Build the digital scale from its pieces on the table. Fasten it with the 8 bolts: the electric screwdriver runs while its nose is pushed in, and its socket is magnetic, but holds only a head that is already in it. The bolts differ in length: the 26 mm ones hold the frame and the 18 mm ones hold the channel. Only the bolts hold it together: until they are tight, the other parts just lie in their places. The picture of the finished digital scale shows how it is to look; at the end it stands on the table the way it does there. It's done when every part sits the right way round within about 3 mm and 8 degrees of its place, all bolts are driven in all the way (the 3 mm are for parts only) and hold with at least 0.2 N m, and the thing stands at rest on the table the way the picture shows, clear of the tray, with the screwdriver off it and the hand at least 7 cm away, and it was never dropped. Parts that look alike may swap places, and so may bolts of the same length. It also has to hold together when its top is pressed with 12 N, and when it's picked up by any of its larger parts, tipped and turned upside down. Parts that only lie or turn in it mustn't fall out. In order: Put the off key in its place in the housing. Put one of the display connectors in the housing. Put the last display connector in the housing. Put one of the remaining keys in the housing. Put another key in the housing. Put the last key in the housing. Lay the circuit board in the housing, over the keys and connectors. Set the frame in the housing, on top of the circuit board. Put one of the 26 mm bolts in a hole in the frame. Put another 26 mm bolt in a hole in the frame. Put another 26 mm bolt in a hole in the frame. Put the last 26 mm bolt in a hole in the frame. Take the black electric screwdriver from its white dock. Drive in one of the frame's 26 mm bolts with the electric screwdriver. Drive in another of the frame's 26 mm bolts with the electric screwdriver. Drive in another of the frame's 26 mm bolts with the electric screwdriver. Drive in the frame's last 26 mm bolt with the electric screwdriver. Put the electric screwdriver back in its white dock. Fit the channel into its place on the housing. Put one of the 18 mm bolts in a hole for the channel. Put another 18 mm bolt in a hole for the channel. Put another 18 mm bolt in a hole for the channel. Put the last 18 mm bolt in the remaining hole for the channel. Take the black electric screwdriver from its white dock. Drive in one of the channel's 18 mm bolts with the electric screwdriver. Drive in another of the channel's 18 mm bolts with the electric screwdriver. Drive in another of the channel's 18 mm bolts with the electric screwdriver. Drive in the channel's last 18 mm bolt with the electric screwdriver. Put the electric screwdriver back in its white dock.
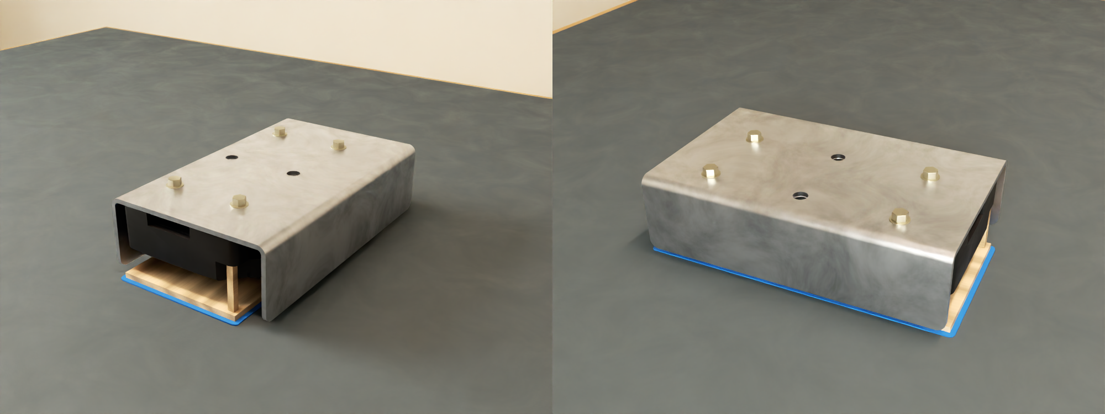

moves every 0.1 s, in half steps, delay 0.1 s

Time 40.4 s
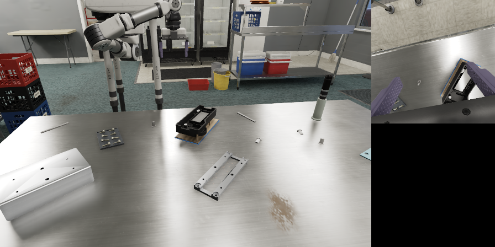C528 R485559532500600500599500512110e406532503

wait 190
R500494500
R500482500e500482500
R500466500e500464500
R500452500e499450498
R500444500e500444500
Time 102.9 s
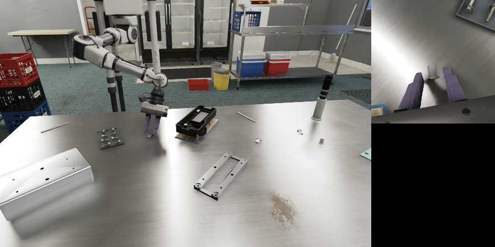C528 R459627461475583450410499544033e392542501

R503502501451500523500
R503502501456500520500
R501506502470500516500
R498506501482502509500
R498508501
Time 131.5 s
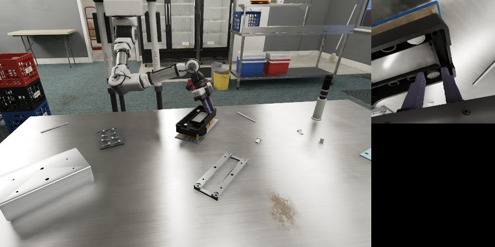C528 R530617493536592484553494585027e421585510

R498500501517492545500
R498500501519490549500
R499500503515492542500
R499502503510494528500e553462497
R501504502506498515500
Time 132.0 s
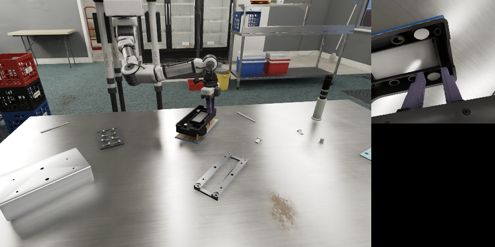C528 R530617494502600499547500588027e440572507

R502502504
R503500505
R503498505
R501498502
R499498498
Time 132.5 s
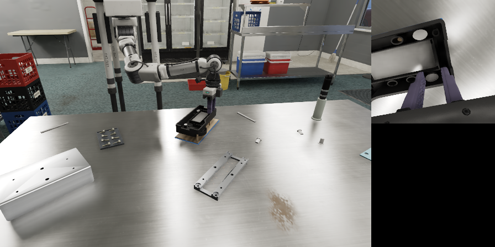C528 R530617494499600500548501588028e442571507

R498498496
R497500495
R497502495
R496504493
R497502495
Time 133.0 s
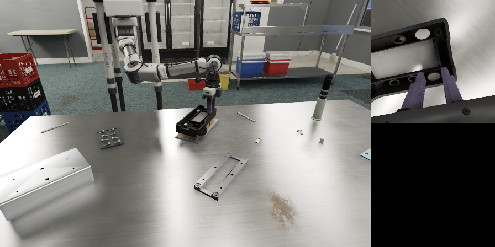C528 R529617493500600500547501588027e441571507

R497500495
hold
R501498497
R503498501
R503500505
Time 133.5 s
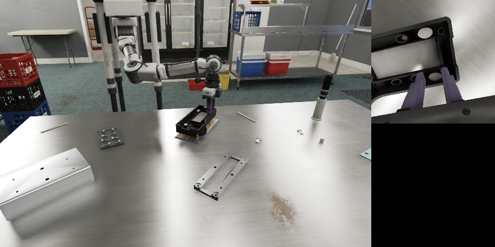C528 R529617492500600500548501588027e441571507

R503500505
R502500504
hold
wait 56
R498502501
R497504499
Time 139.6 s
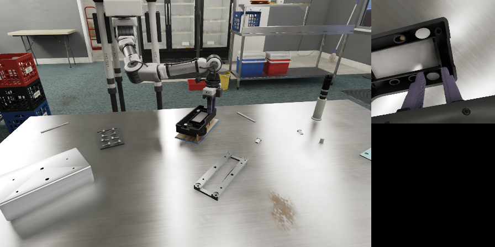C528 R529617493499600500547501588027e441571507

R498504496
R497500495
R498498496
R499496498
R501496502
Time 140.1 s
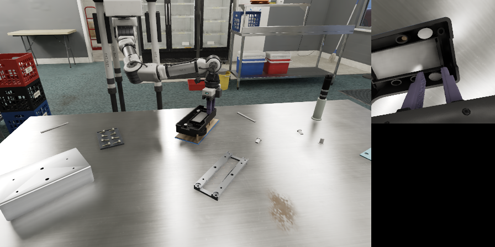C528 R529617492500600500548501588028e441571507

R503498505
R503502505
R503504505
R503504505
R504502507
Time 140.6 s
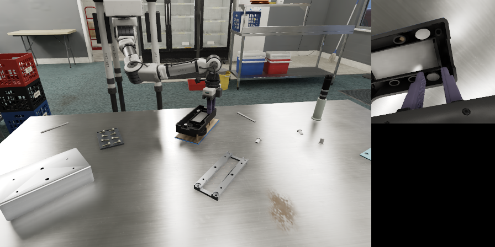C528 R530617494499600500547501588027e442571507

R503498505
R503498505
hold
R499498498
R497498495
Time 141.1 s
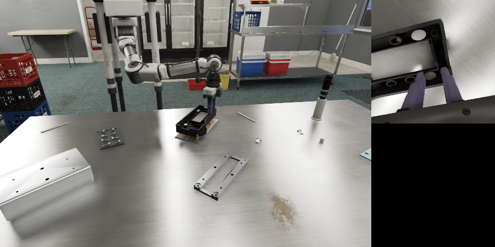C528 R530617495499600500547501588027e442571508

R497498490
hold
hold
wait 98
R500484500
R503460501
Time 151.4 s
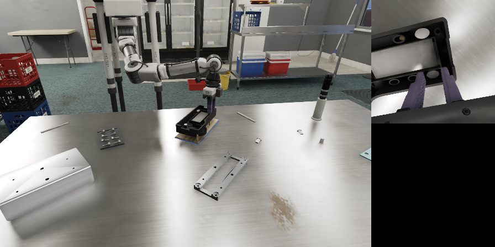C528 R530617493499600500547501588027e442570507

R520450512500506500500
R545458531500516500496e544472506
R569476545500524500500
R585490555500528500500
R592502560500530500506
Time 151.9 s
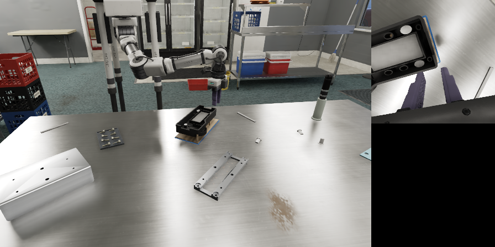C528 R540607500499600500558500581024e455565511

R593510562500530500500
R587524559499532498500
R580540553499532498500e571496553
R565560543499530498500
R552572531499526498500
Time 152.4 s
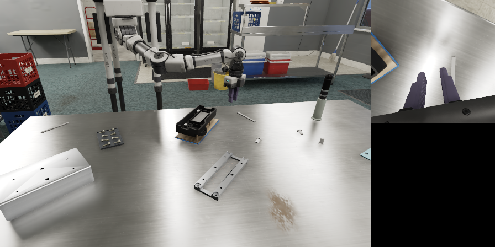C528 R563613515499600500578500562023e475563524

R535572520499520498500
R518558509
R506536499499504498500
R502516499
hold
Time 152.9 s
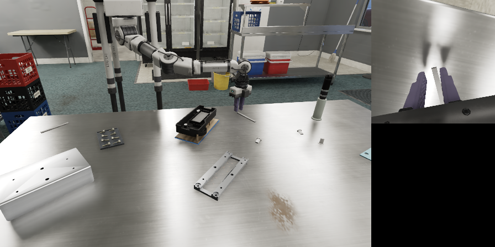C528 R569627519500600500585500552023e480567531

hold
hold
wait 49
R500502500
R500508500
R501514502
